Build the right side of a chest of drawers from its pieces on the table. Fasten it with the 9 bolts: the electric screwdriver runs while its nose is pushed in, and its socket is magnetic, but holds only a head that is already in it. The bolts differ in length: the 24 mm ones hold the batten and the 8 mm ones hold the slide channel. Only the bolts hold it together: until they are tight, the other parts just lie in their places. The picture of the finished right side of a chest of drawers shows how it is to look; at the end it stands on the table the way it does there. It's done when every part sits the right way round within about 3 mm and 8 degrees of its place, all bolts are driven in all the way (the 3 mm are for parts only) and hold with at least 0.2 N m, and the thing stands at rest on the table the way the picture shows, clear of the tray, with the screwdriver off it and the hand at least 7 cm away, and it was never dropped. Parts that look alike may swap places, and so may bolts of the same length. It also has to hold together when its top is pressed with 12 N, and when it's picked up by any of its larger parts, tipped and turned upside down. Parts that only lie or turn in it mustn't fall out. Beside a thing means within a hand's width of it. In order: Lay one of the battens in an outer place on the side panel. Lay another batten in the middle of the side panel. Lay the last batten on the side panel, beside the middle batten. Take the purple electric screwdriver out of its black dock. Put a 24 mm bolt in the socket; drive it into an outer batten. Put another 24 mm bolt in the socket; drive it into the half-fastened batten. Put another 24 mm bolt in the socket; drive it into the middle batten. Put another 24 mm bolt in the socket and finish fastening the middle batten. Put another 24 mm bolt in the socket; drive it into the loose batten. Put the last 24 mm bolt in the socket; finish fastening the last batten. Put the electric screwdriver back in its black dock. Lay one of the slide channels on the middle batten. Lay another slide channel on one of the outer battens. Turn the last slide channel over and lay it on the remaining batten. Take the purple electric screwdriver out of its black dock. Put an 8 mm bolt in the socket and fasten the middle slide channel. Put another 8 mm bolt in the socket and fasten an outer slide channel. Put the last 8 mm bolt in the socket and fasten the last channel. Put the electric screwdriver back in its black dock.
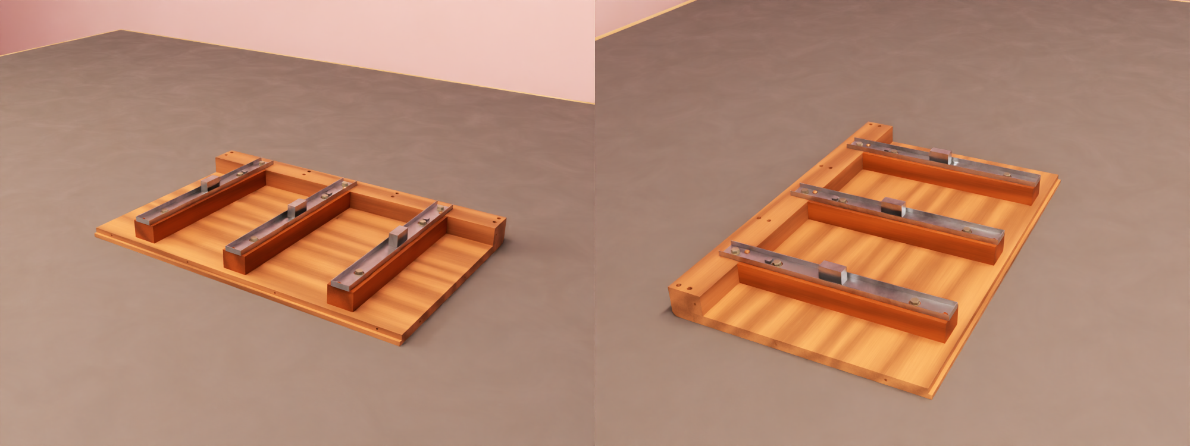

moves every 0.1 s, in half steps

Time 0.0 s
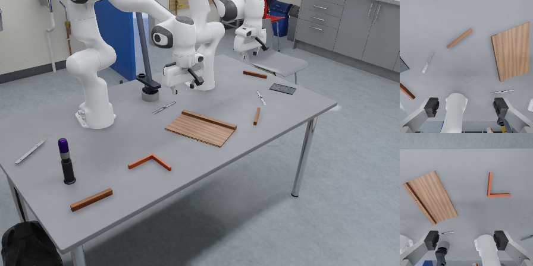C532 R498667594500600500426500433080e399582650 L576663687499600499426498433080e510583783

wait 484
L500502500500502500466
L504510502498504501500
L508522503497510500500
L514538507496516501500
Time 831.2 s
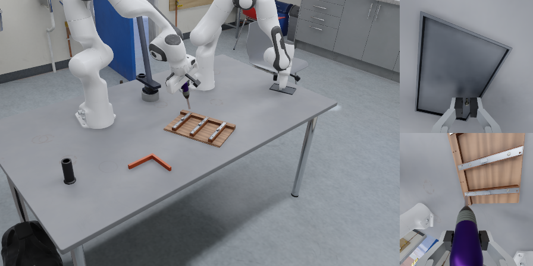C532 R497695659518593532440536429035e395582660 L643743770500600498488498401010e575603755

L499514498
hold
L500504500500500500497
hold
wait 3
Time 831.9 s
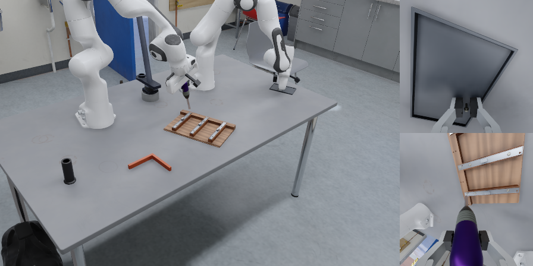C532 R497695659518593532440536429035e395582660 L643745770500600498488498401010e576604754

hold
hold
L500502500500500500497
hold
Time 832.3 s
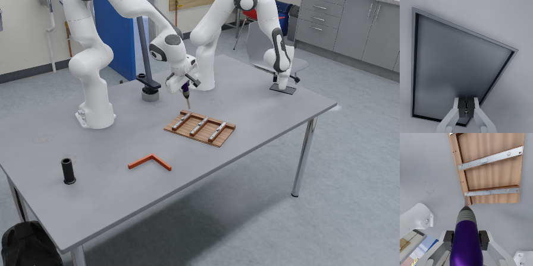C532 R497695659518593532440536429035e395582660 L643745770500600498488498401002e576604754

hold
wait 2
L500502500500500500504
Le504498520
hold
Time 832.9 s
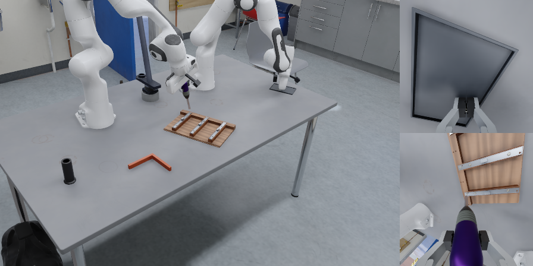C532 R497695659518593532440536429035e395582660 L643745770500600498488498401002e576604756

hold
R500498500
hold
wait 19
L500500500500500500490
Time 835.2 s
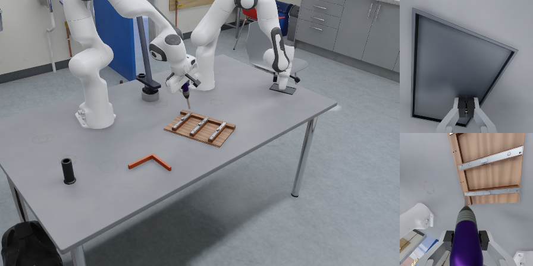C532 R497695659518593532440536429035e395582660 L643745770500600498488498401002e577604757

R500492500 L500494500
R502484499 L499486498
R507472496497498500500 L493472492498496501500
R515462495496494501500 L487460485496494501500
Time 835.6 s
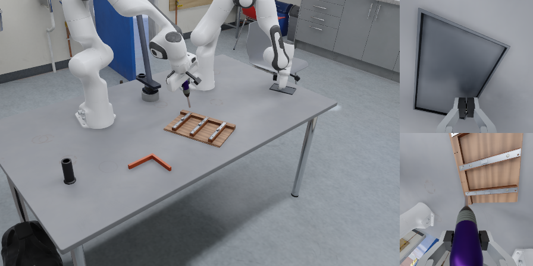C532 R498691659517593531440535428035e393581661 L642741769500600497489497401002e574602757

R530450492493490501500 L478452471491490502500
R544446486489486502500 L466450461485486505500
R557442480484482500500 L453446445480480507500
R565442478482478500500 L444444435474476509500
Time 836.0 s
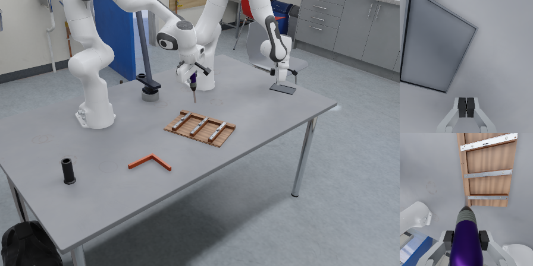C532 R508680656513596524449527418035e395582660 L634731760498599485502485401002e563593761

R578440475479476503500 L439444423469476513500
R586440474477474504500 L436446420469476516500
R584442472477472504500 L435452416470478518500
R579448472481474503500 L435460413472480519500
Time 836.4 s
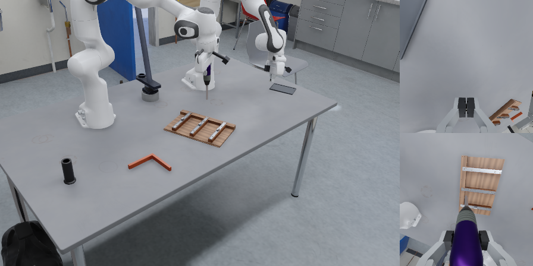C532 R523669651506599511464512408035e406583655 L622721745494594466519468407002e549586766

R568460475485478505500 L438470413476486521500
R555470479485482505500 L441476413480488523500
R539484487490486504500 L440484409481492524500
R526492493493490501500 L435492406484494527500
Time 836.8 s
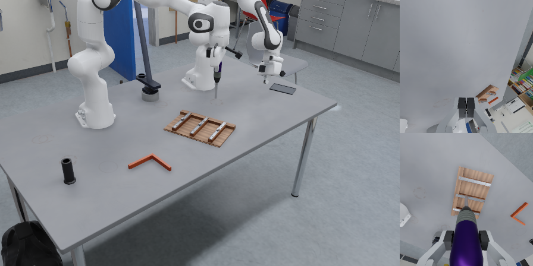C532 R535663646501600501477501403035e417586650 L608716724482585450535458416002e542584767

R515500495 L430496404485494529500
R507502499498498501500 L429498405486494530500
L429500411489496530500
R500500500 L424500418491496532500
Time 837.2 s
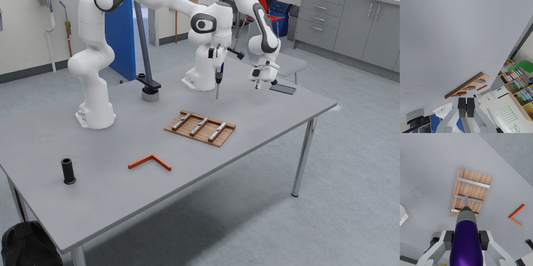C532 R537663646501600499479500402035e419587649 L593716706467575443547460421002e542584763

R500498500 L419500422491496532500
L416498424492496533500
L416498427493498532500
L418498426493498532500
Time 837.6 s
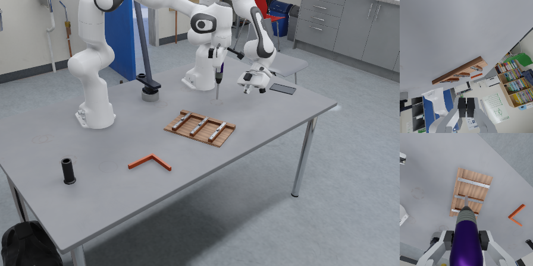C532 R537663646501600499479500402035e419587649 L576715690453563438558469424002e543585758

L418496423495498534500
L417494419495498534500
L418494415495498534500
L419494412495498534500
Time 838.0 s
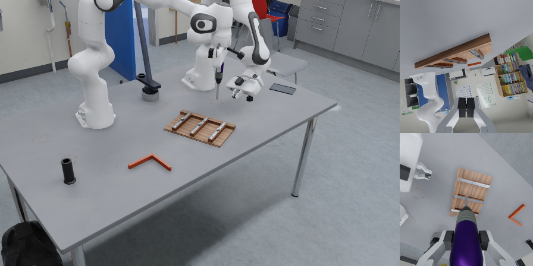C532 R537663646501600499479500402035e419587649 L559714673441549436565482426002e544588751

L421492412496500535500
L426492414496498532500
L432494421496498530500
L440496430497498524500
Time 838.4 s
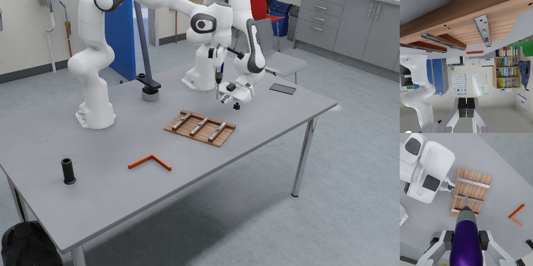C532 R537663646501600499479500402035e419587649 L544713656432533435568495427002e547592742

L450498442497500518500
L459498456499500514500
L474502473
L486502483
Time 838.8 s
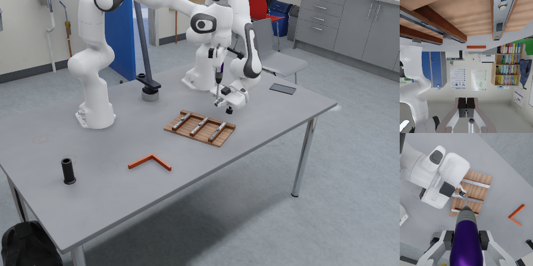C532 R537663646501600499479500402035e419587649 L536712648429528435568500427002e548595736

hold
hold
L500502500
L500500500498500501500
hold
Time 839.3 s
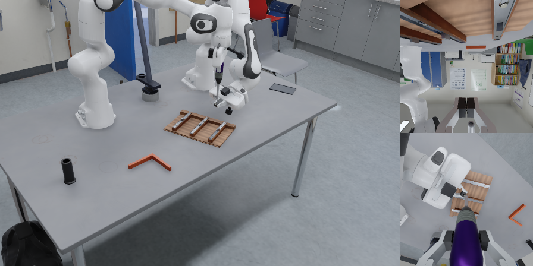C532 R537663646501600499479500402035e419587649 L536712647430527434568500427002e548596735

L500500500
hold
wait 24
R498502501
R497506503
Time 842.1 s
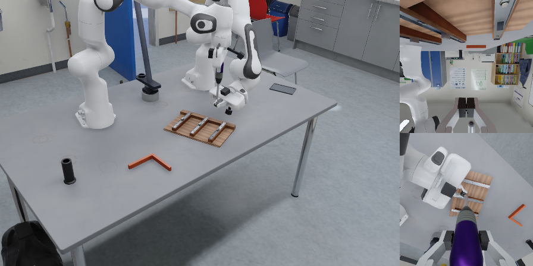C532 R537664646501600499479500402035e419587649 L536712647429527434568500427002e548596735

R497512505500502500500
R495514507
R495516507500502500500
R495516504
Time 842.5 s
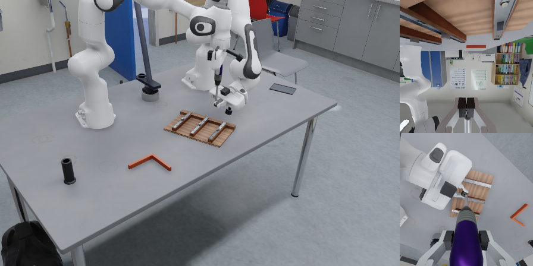C532 R536666647501600499478500402035e419587649 L536712647429527434568500427002e548596735

R498512501
R498510501
R500506500
R500504500
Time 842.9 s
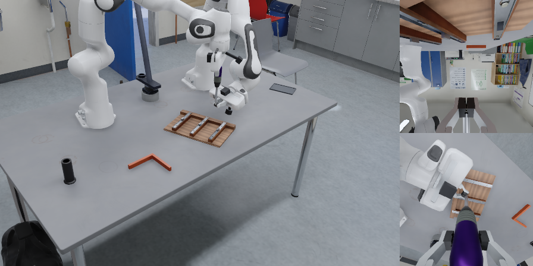C532 R536669648501600499477500403035e420587649 L536712648429527434568500427002e548596735

R500500500500490500500
R500500500500482500500
R500498500500492500500
R500498500500512500500
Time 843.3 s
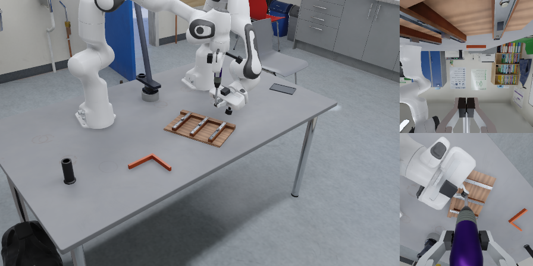C532 R535670648501600499485500401035e420587649 L536712647430527434568500427002e548596735

R500498500500526500500
R500498500500528500500
R500498500500518500500
R500498500500508500500
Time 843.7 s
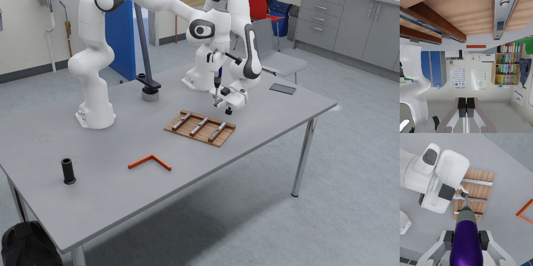C532 R536670648501600499468500405035e420587649 L536712647429527434568500427002e548596735

hold
hold
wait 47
L500500500500500500515
L500500500500500500508
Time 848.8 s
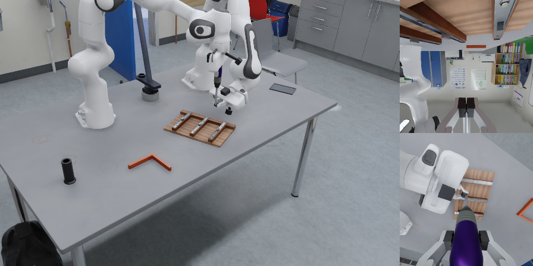C532 R536670648501600499467500406035e420587649 L536712647429527434568500427004e548596735

hold
hold
hold
L505500503
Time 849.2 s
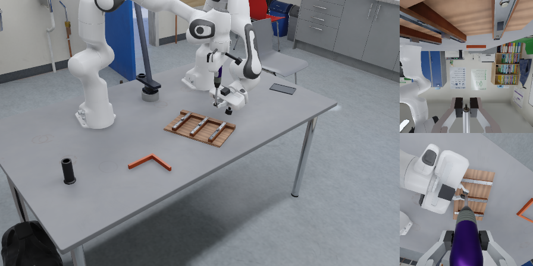C532 R536670648501600499467500406035e420587649 L536712648429527434568500427010e548596735

L511498509
R500496500 L520496517
L527494525499502496540
L539490535497506487540
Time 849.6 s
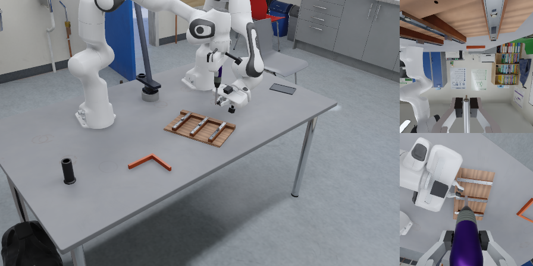C532 R536669648501600499467500406035e420587649 L540712652430528435567498426012e548595737

R504498502 L549484545493512477540
R511510506 L562480557490520464540
R519526510 L569478565485530452526
R527546513 L573476566483538443500
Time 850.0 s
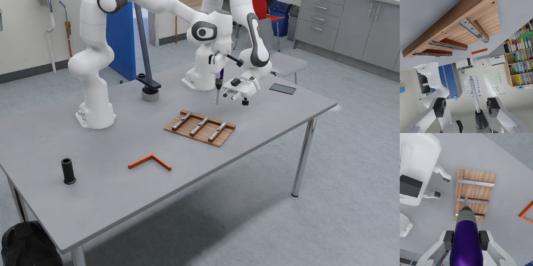C532 R538673649501600499467500406035e422588648 L554707664430542443550474418060e546590746

R536556514 L576476567482544436500
R543572516499500498500 L577474571484550432500
R543578516 L580472574485554431500
R534570515 L581472573488554434500
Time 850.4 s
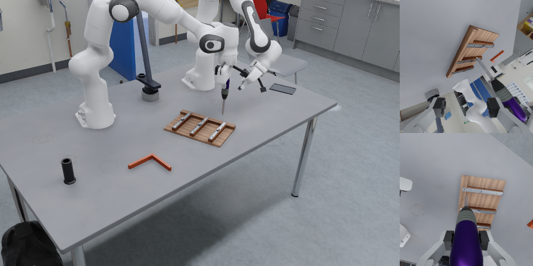C532 R547688652500600499467499406035e434595645 L570702679439569460500450414060e539585757

R525554508 L579474570492554438500
R512534505 L574476568496556440500
R505520503 L577474568497556442500
L579470570501558443500
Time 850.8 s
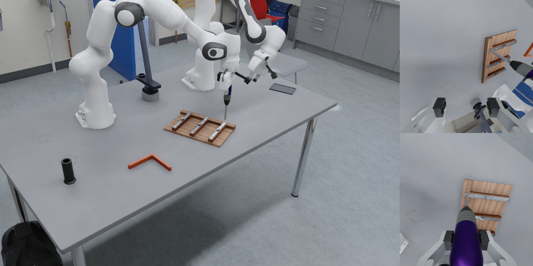C532 R549695653501600499467499406035e439599644 L586696693461589477447457427060e532582766

L580470571505562445500
L579474570509560450500
R500498500 L573480564510554457500
L560490554510544465500
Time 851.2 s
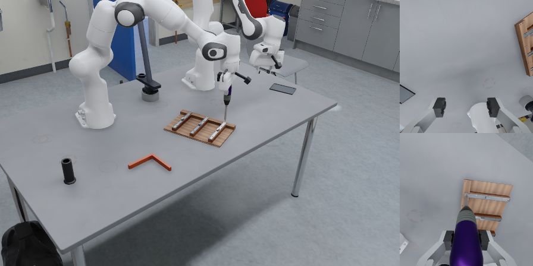C532 R549695653501600499467499406035e439599644 L602691707486599493412485455060e526581773

L547502542511536472500
L532512528507524481500
L520520517505514488500
L508520509503506495500
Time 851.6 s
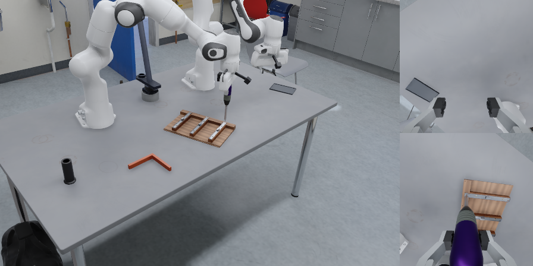C532 R549695653501600499467499406035e439599644 L608694712498600499405497469060e526581773

L501516502
L499508498
hold
hold
hold
